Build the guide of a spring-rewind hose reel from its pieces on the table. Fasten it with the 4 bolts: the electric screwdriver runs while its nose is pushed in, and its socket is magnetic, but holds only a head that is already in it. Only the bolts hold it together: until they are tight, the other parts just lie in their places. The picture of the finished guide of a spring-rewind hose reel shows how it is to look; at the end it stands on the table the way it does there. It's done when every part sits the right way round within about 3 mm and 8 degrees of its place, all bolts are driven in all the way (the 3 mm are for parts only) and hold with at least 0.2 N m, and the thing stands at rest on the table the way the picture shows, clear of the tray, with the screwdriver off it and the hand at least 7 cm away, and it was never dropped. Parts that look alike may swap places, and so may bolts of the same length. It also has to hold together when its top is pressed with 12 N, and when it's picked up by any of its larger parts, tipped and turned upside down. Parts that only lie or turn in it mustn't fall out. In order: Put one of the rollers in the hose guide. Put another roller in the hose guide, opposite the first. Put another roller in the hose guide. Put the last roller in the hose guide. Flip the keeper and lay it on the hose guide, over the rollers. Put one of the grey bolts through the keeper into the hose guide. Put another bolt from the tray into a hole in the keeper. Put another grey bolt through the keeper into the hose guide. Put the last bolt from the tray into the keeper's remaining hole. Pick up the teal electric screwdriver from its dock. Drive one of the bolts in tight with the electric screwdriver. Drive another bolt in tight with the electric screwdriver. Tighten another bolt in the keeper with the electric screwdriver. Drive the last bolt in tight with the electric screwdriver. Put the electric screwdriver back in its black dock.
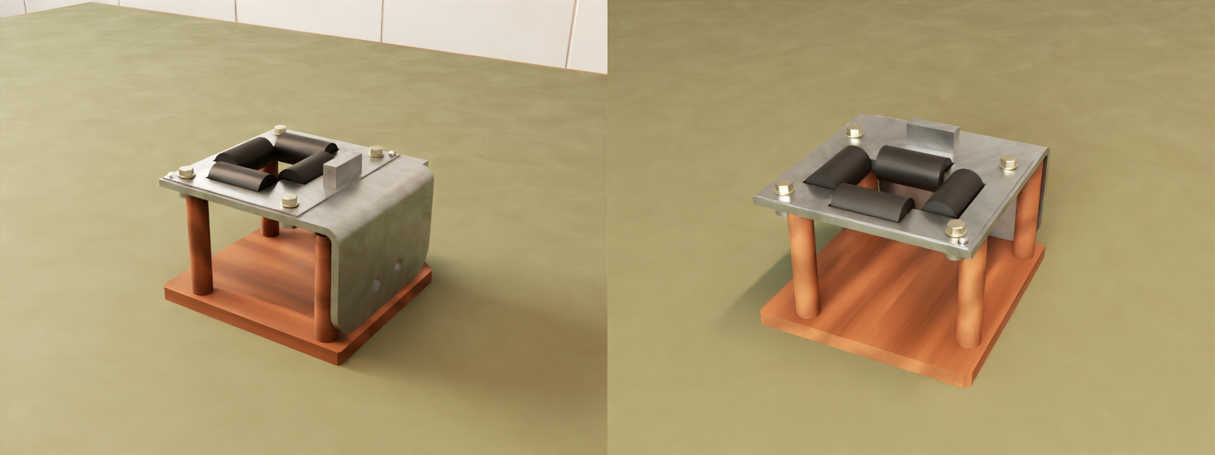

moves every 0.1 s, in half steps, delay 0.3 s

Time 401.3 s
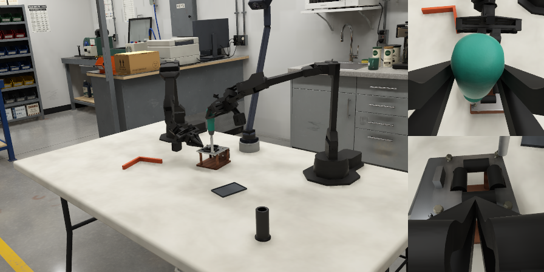C516 R495641681571551451447493415000 L499600662438561549564504577034

L499464521
L499468521503502506500
L498470517
hold
hold
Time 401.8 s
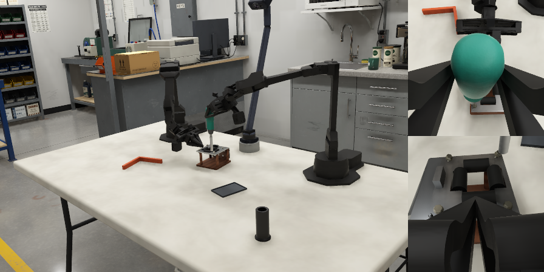C516 R495641681571551451447493415000 L499598663438561549564504577034

hold
hold
hold
hold
hold
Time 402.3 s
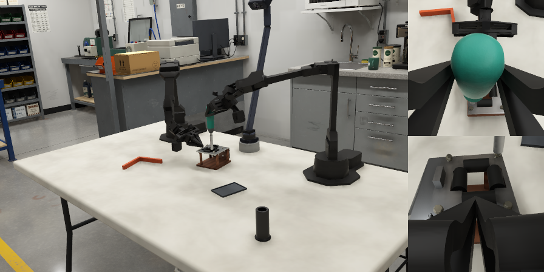C516 R495641681571551451447493415000 L499598664438561549565504576034

hold
hold
hold
hold
hold
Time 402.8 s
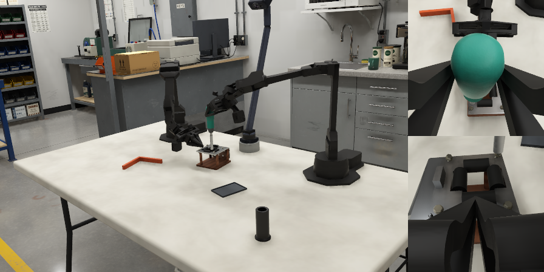C516 R495641681571551451447493415000 L499598664438561549565504576034

hold
hold
hold
hold
hold
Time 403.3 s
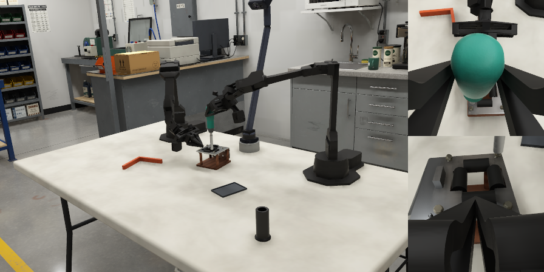C516 R495641681571551451447493415000 L499598664438561549565504576034

hold
hold
hold
hold
hold
